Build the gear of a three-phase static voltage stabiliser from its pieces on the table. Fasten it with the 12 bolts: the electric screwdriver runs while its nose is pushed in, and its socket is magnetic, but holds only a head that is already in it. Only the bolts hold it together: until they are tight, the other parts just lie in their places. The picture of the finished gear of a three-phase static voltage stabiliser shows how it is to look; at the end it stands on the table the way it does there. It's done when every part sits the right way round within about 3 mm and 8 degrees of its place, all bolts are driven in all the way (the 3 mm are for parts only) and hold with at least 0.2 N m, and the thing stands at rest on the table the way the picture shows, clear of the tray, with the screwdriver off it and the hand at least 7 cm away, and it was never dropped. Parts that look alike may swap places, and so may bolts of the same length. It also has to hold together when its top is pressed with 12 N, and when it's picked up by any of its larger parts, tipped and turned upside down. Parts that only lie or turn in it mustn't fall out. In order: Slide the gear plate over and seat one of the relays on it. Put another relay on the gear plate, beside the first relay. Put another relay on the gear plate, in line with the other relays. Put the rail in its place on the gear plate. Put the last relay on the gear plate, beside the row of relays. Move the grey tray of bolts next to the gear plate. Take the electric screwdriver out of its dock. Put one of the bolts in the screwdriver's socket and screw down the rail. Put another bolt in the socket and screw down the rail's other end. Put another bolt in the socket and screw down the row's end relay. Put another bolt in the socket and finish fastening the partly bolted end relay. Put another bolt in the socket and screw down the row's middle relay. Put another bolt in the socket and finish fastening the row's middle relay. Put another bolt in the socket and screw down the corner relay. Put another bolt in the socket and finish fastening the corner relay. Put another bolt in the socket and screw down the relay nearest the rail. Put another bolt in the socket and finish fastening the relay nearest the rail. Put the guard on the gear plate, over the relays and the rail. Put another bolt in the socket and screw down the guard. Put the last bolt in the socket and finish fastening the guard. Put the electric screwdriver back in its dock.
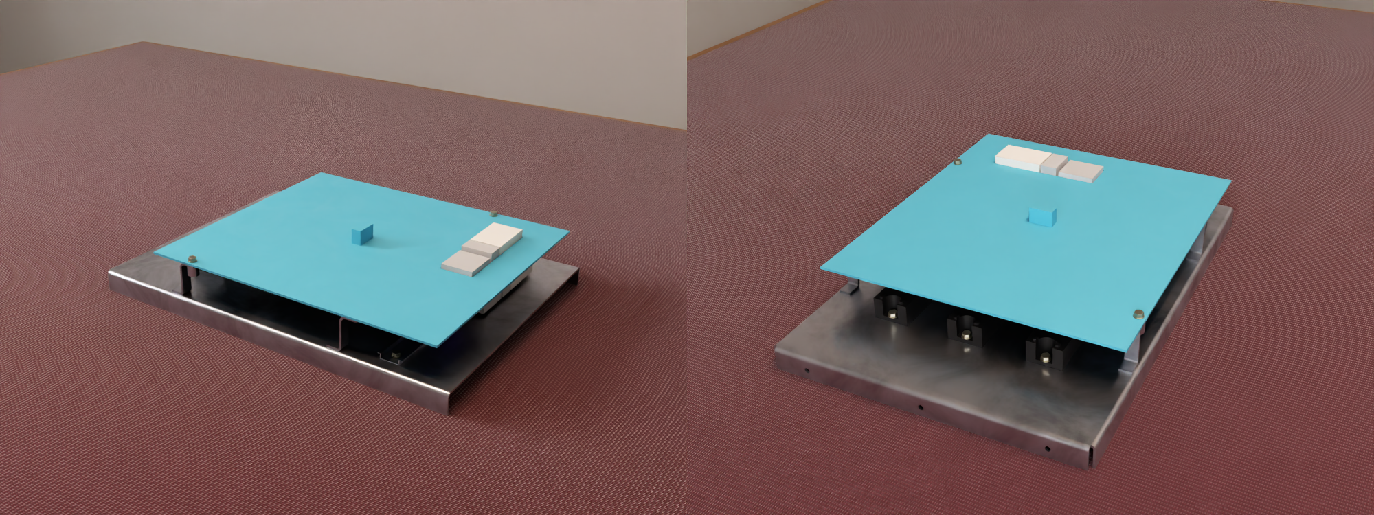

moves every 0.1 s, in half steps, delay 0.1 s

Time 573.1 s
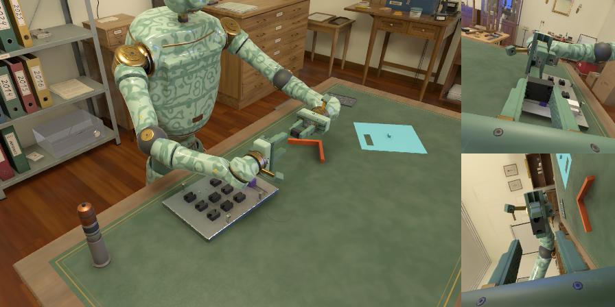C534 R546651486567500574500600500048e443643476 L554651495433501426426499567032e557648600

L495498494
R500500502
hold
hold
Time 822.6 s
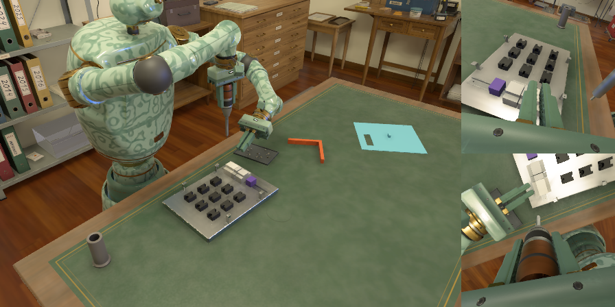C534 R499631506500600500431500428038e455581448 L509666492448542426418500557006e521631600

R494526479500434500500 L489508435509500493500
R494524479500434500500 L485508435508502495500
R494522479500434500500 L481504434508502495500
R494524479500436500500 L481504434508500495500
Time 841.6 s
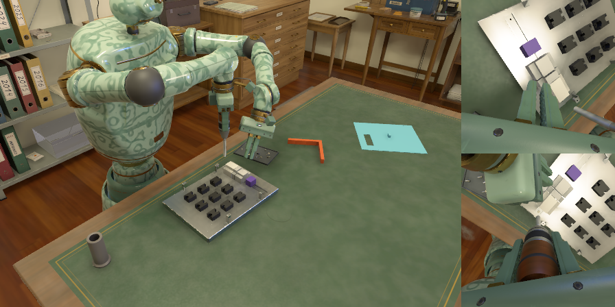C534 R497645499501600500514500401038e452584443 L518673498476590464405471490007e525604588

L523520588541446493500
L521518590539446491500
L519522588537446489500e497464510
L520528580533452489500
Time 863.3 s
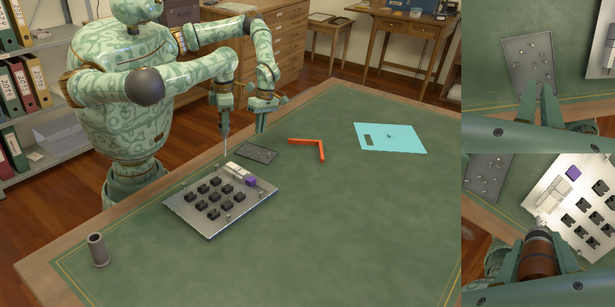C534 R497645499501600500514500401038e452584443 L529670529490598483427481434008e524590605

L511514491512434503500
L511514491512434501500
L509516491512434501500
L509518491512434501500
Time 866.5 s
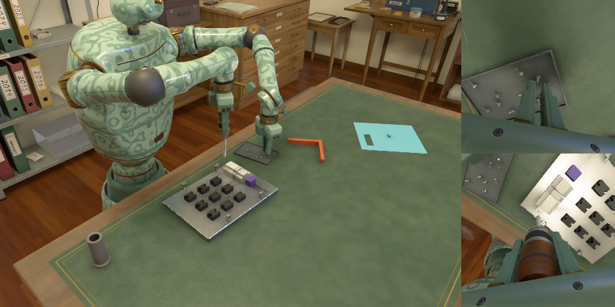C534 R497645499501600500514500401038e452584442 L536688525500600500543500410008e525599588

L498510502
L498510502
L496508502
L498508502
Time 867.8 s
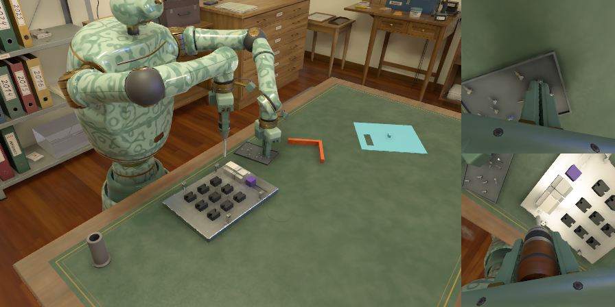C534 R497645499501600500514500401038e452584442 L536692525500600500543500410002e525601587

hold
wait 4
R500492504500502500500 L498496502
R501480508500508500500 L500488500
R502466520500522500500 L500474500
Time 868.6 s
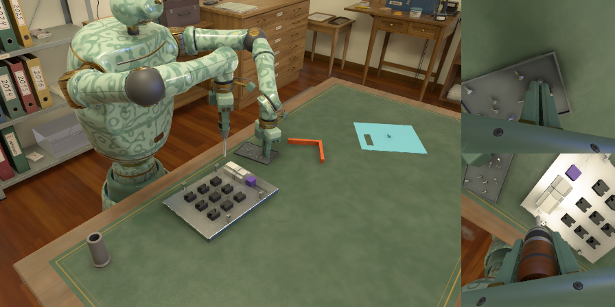C534 R497644500500600500513500401038e452583443 L536691525500600500543500410002e525601588

R503450540500542500500 L496458500498504500500
R505440557500556500500 L490454499492514501500
R509432561498560498500 L484462497482532503500
R510440551498552498500 L481474492476546504500
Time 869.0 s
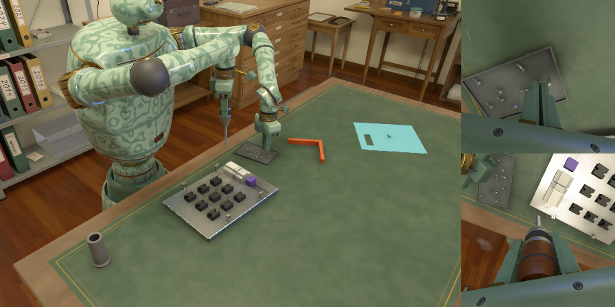C534 R499633509500600500478500402038e456577452 L534683524499600495536496407002e525596593

R509458537500538500500 L475480490472552504500
R506476521502522500500 L471482490468554503500
L471482490466556503500
L471482490466558499500
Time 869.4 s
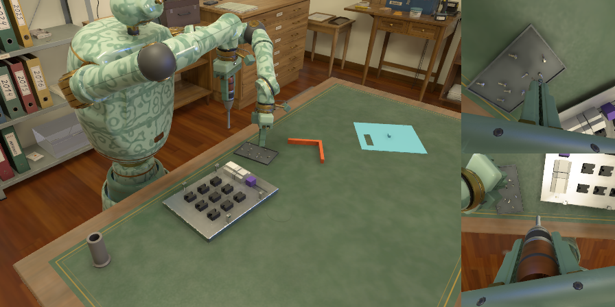C534 R501626516501600500455500411038e457575458 L529678522490596475496474403002e525600605

R498496500500500500500 L471482490464556497500
R498496500 L471484490460554495500
L471484492459552491500
L472486494459550489500
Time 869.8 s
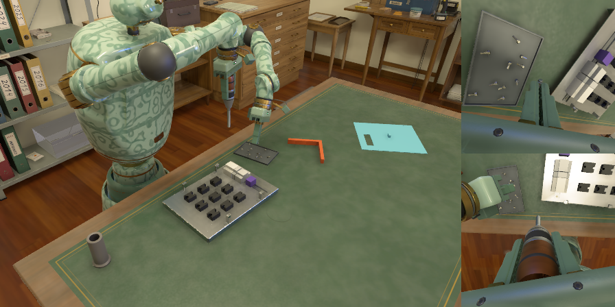C534 R501626516501600500455500411038e457575458 L523675520478587455458450425002e524606614

L472486494457550487500
L472486494455548482500
L470486494453544480500
L470488494451542480500
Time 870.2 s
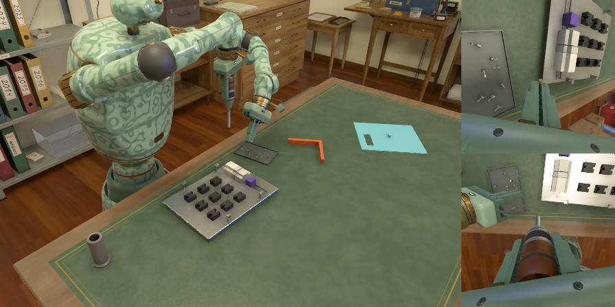C534 R501626516501600500455500411038e457575458 L517672519467572439429438465002e521614622

L471488492450540478500
L471488492450536474500
L471488492448532472500
L472488494446530472500
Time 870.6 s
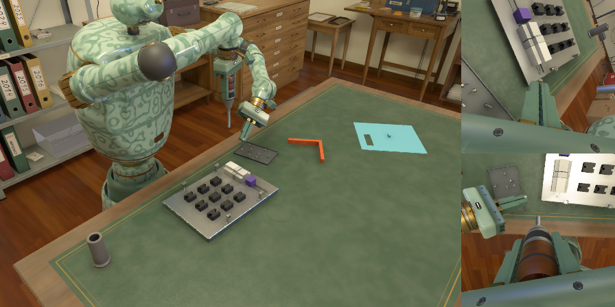C534 R501626516501600500455500411038e457575458 L510669517459553426415448510002e517625627

L472490496446528470500
L472490496446524470500
L470490496448522470500
L474492498456520474500
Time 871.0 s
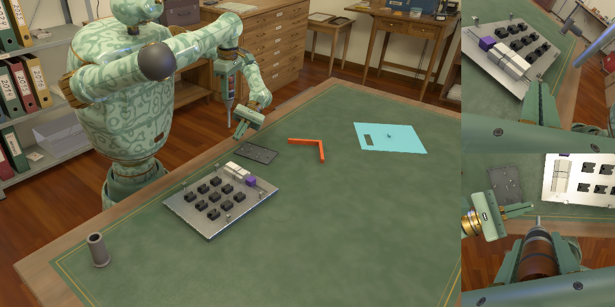C534 R501626516501600500455500411038e457575458 L505667516453531417412480543002e511637630

L482494499469514483500
L490496499483508491500
L494498500492504495500
hold
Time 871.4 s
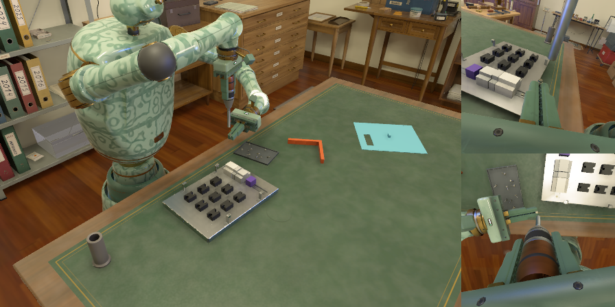C534 R501626516501600500455500411038e457575458 L501666516448519417415499553002e509642630

hold
hold
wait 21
L496488500492500505500
L492478499481500513500e488516501
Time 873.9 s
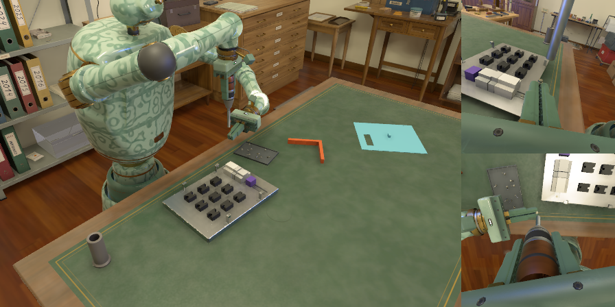C534 R501626516501600500455500411038e457575458 L501665516448516416415500553002e508643630

L492472499475500516500
L494470500475500516500
L496476498481500513500
L498484496487500507500
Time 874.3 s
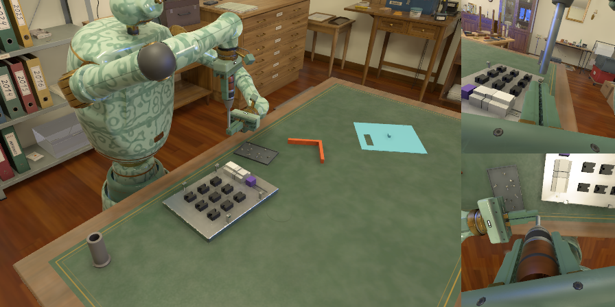C534 R501626516501600500455500411038e457574458 L500659516447496415415499553002e505648629

L498488498
L498490500
L498492500
L498494498498500500500
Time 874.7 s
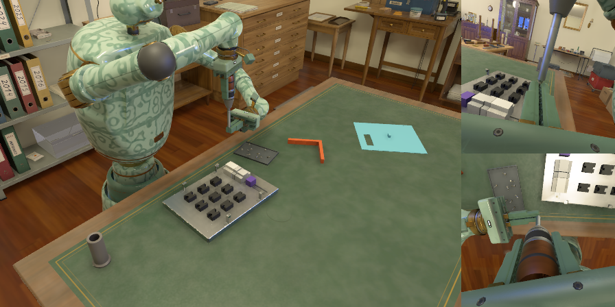C534 R501625516501600500455501411038e457574458 L500658515447494415415499553002e505648629

L498496496500500500500
L496498498502500498500
L498498500511500493500
L500496502521500488500
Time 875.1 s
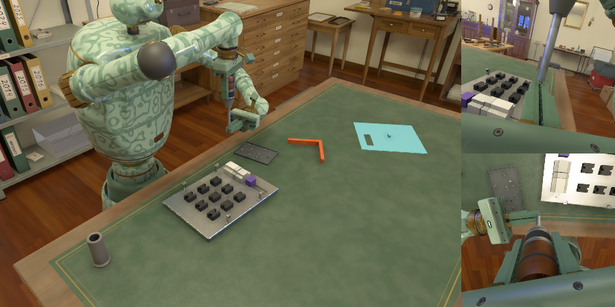C534 R501625516501600499455500411038e457574458 L500658515447498415415499553002e506646629

L500496504525500484500
R498500502500504500500 L500496506525500484500
R500500502500530500500 L500498506517500489500
R500502500500560500500
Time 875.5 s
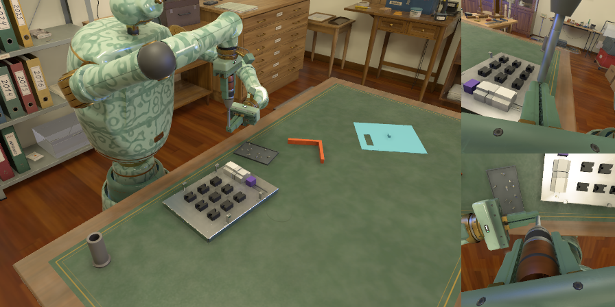C534 R500625516500600500446500416038e458574458 L500658516448519417415500553002e510637631

R500502500500576498500
R500500500500580498500
R500498500500580500500 L498496500
R500498500500578500500
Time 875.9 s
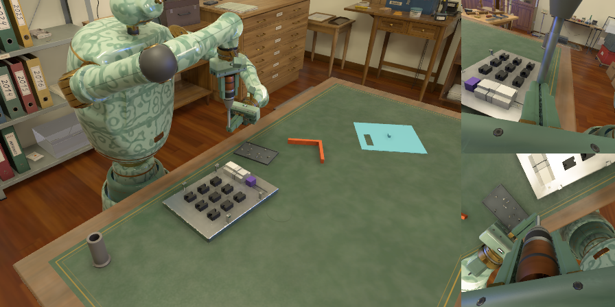C534 R501626516500600500408500461038e458576458 L500658516448519417415500553002e510637631

R498498500498576498500
R498500500498572498500
R498500500500546500500
R500500500500516500500
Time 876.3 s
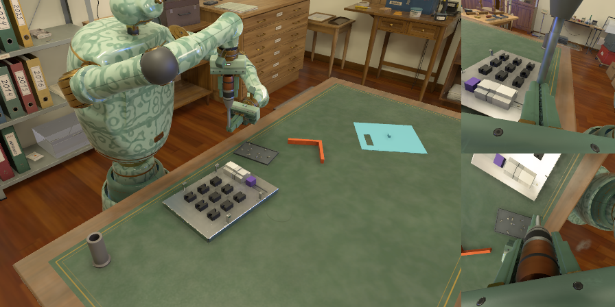C534 R500626516500600500400500509038e459578458 L500658516448519417415500553001e510637631

hold
hold
R498498500
hold
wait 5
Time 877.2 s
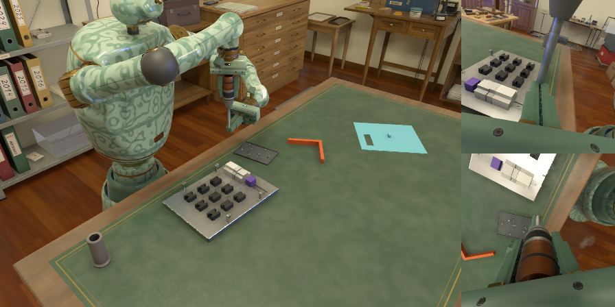C534 R501626516500600500401500510038e459578458 L500658516448519417415500553001e510637631

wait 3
L498500502500500500514
L498500502500500500510
hold
hold
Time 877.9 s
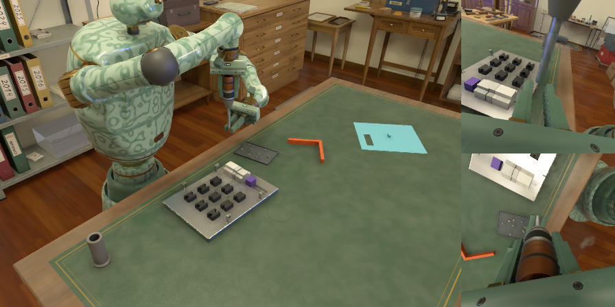C534 R501626516500600499401500510038e459578458 L500658516448519417415500553011e510637631

hold
L504500504
L509502513
R500492502 L514506521502498498500
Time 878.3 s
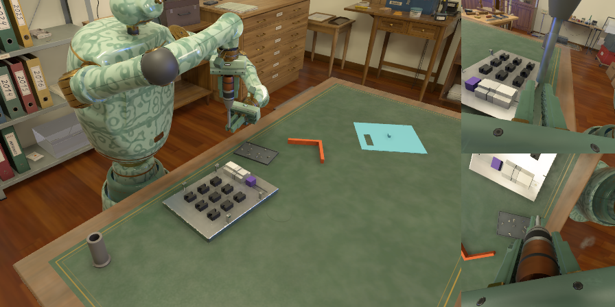C534 R501626516500600499401500510038e459578458 L501658517448519417415500553011e510637632

R500484502 L520510526506496495503
R502478494500498500500 L513514507517490485500
R509478483500494500500 L502516480528482474495
R517488467500490500500 L499514466533478469500
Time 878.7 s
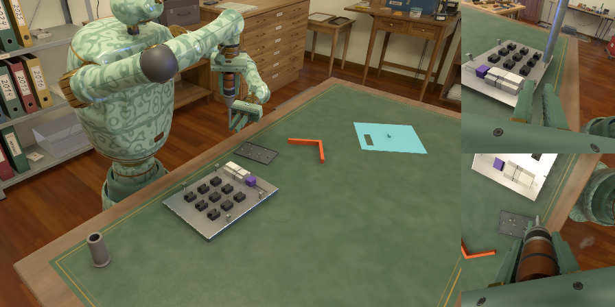C534 R502623514500600499400500508038e458575458 L504662518458535416411503546007e512631634

R523504458500486498500 L497510464530478470500
R528514454500484498500 L497508466528478474500e542428453
R530518448500482500500 L495510463528480476500
R535522443500482500500 L493510457528478476500
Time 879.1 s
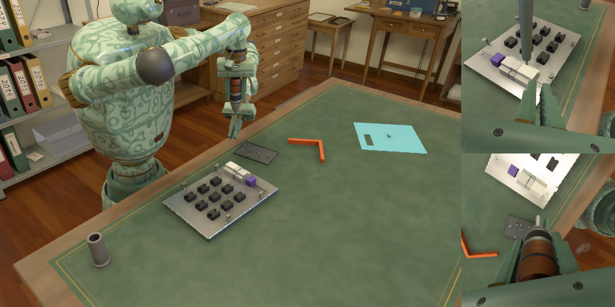C534 R508626504500600500400500495038e456577454 L503664510480559422407514534007e520618623

R537524441500480498500 L492510449526476478503
R539524435498476498500 L491508439523474484503
R540524429498474500500 L488508431519474491503e517500387
R538528425500474500500 L482510422510478503497
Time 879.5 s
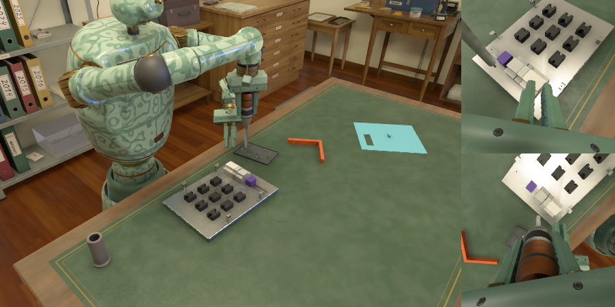C534 R517632489500600499403500478038e456580450 L500667497501573432404520520010e525617601

R538530425500476498500 L477510416503480512500
R540528427500476498500 L473508412501480516500
R541528433498476500500 L471506411499480516500
R537534443498478500500 L471508413499480516500e475522412
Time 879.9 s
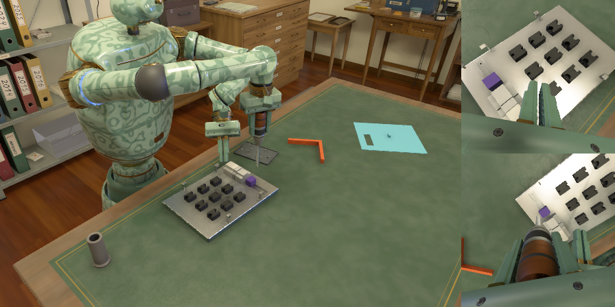C534 R526639473500600500409500459038e457585450 L495669477503575433401510506005e522622580

R528540456500484498500 L472512420499482516500
R514546479 L476520430499486514500
R502548496 L482528444499490510500
R498534504498500500500 L493536465
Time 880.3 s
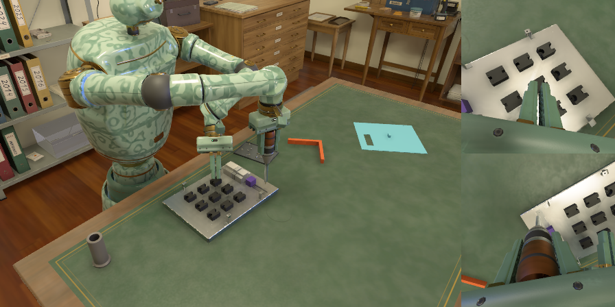C534 R530650466500600500412500453038e459592449 L490673461503575434400500496005e516627565

R496518504 L498538480498498502500
L499530490
L498518496
L500508498
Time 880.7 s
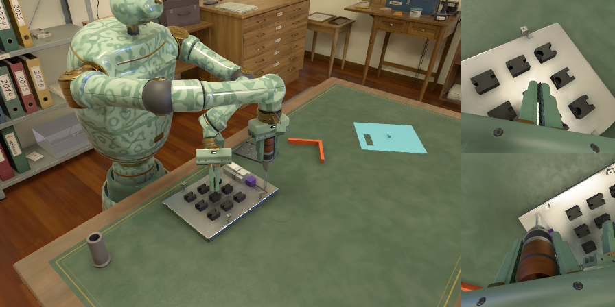C534 R529653467500600499412500453038e459594449 L489680458503574433400499495005e513632563

hold
hold
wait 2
L500500502
L500504502
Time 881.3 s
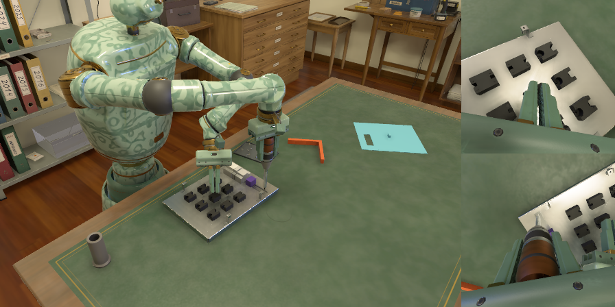C534 R529653467500600499412500453038e459594449 L490681458503574433400499495005e513632563

L498508502
L498508500
L498508500
L500508502
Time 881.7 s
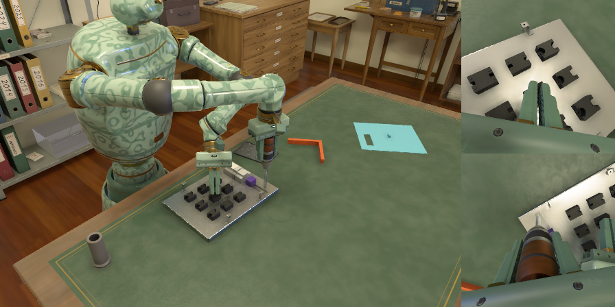C534 R529653467500600499412500453038e459594449 L489682458503574433400499495005e512634563

L500510502
hold
R500498500
hold
hold
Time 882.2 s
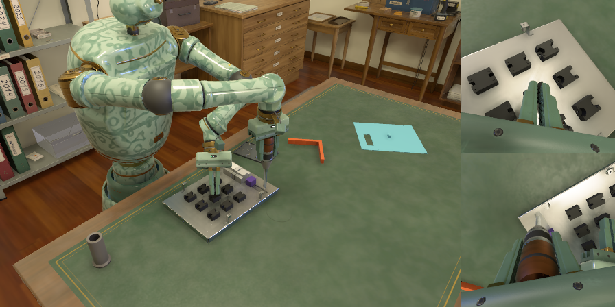C534 R529653467500600499412500453038e459594449 L489682458503574432400500495005e512634563

Le494516500
hold
hold
hold
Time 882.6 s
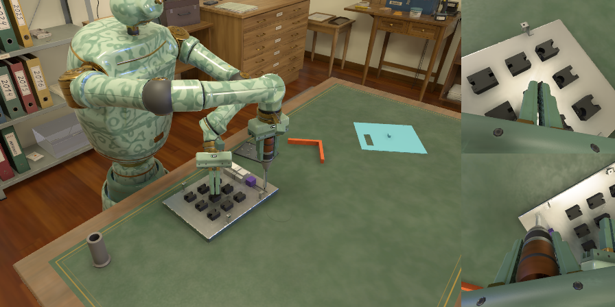C534 R529653467500600499412500453038e459594449 L489682458503574432400500495005e512636563

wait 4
R498498500
R498500498
R498504496
R498506498
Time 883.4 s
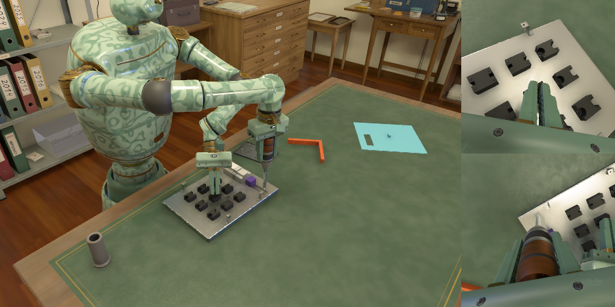C534 R529654466500600499412500453038e459594449 L489682458503574432400500495005e512636563

R500506500
R500506500
R498506500
R498504498
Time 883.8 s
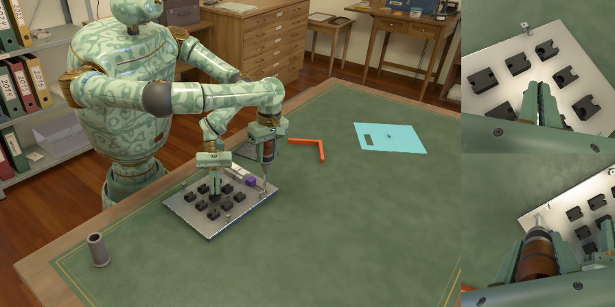C534 R529656466500600499412500453038e459595448 L489682458503574432400500495005e512636563

R500504498
R500504500
R500498500 L500500500500500500500
R500498500
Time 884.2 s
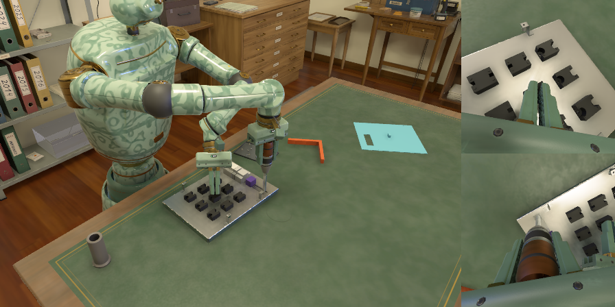C534 R529656466500600499412500453038e459596448 L489682458503573432400500495005e512636563

hold
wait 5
R498496502
R498494502
hold
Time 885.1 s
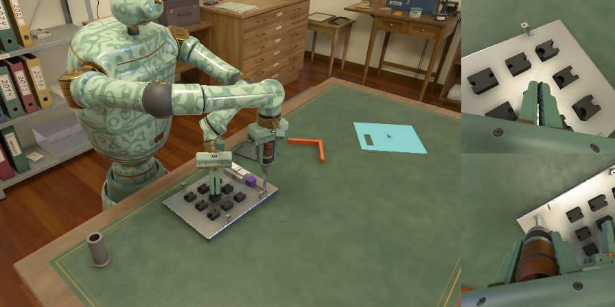C534 R529656466500600499412500453038e459595448 L490682458503573432400500495004e512636563

R500498500
R500500502
hold
R500498504
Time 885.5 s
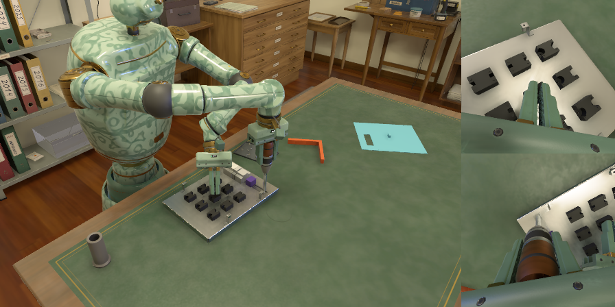C534 R529656466500600499412500453038e459596448 L490682458503573432400500495004e512636563

R498498504
R496496502
R496496498
R498496496
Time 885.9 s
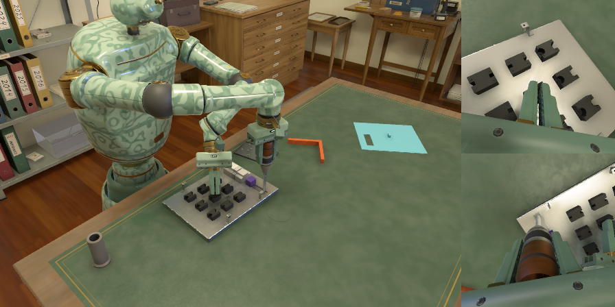C534 R529656467500600499412500453038e459595448 L490682458503573432400500495004e512636563

R500496498
hold
R502496500
R500498500
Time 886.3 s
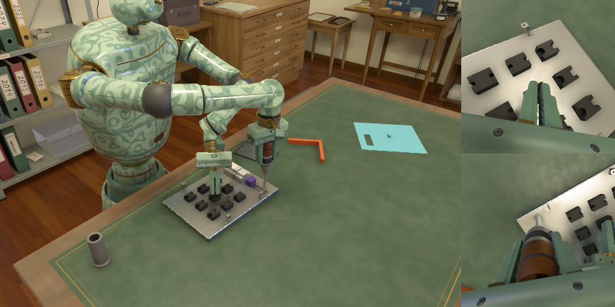C534 R529656466500600499412500453038e459596448 L490682458503573432400500495004e512636563

hold
R496502502
R498506500
R498510500
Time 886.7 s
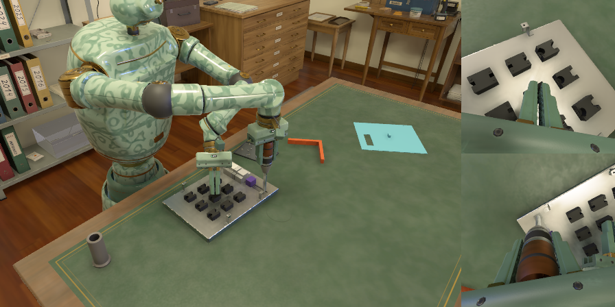C534 R529656466501600499412500453038e459596448 L490682458503573432400500495005e512636563

R500496500500500500500 L500500500
hold
hold
R498498502
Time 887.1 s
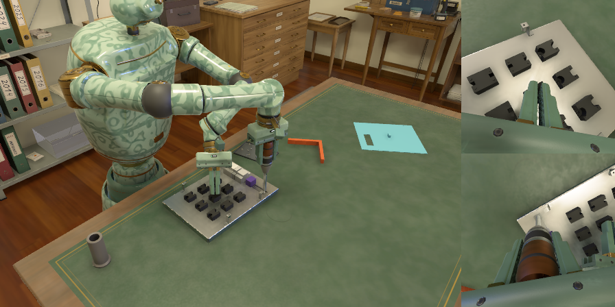C534 R529656466501600499412500453038e459596448 L490682458503573432400500495004e512636563

hold
hold
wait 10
R500496502
hold
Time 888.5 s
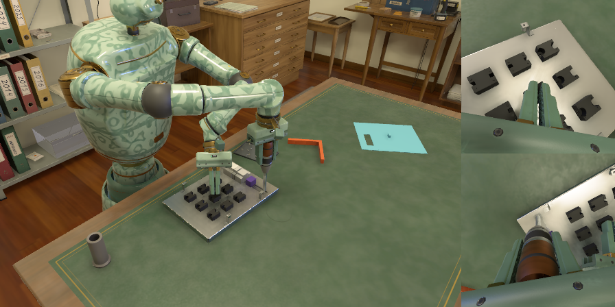C534 R529656466501600499412500453038e459596448 L490682458503574432400500495004e512636563

R500498504
hold
R498498500
hold
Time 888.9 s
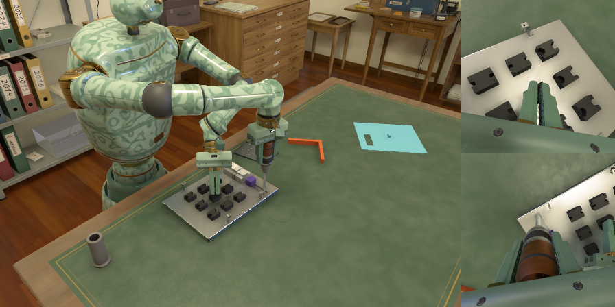C534 R529657467501600499412500453038e459596448 L490682458503574432400500495004e512636563

R498496498
R500496498
R502498500
R504498502
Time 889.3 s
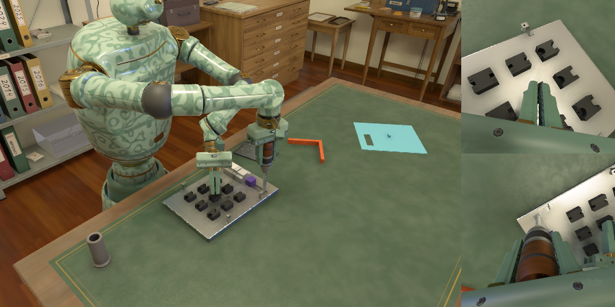C534 R529657466501600499412500453038e459596448 L490682458503574432400500495004e512636563

R502496504
hold
R498496504
R498498502
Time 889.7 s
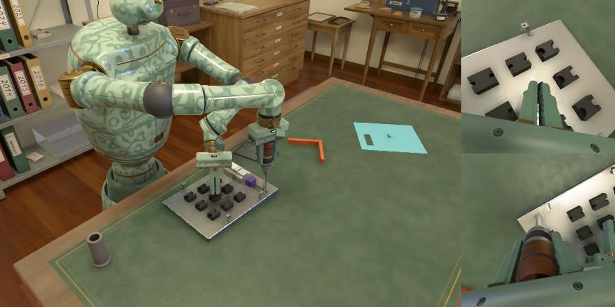C534 R529657467500600499412500453038e459596449 L490682458503574432400500495004e512636563

R498498498
R498500498
R500502500
R500506500
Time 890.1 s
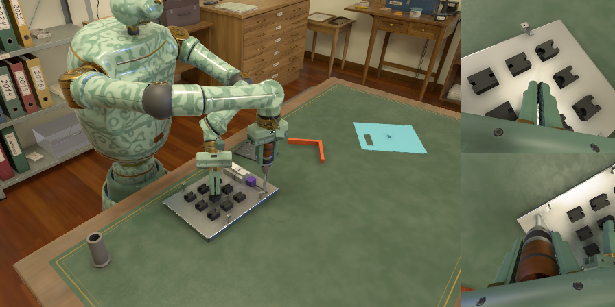C534 R529658467501600499412500453038e459596448 L490682458503574432400500495005e512636563

R500506500
R500508500
R500496500
hold
